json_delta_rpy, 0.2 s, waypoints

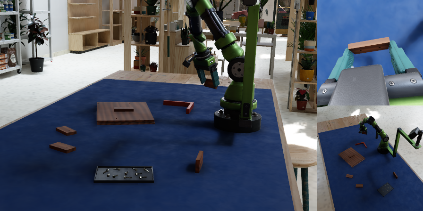R 141 -367 95, -25 -30 -92, -76 65 0, 75. Camera -34 1545 434, 20 -95 -23, -98 -21 2

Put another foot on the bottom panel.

{"arm": {"position": {"x": 48.6, "y": 27.4, "z": 6.6}, "rotation": {"roll": 7.5, "pitch": -6.2, "yaw": 9.1}, "grip": 0.69}}
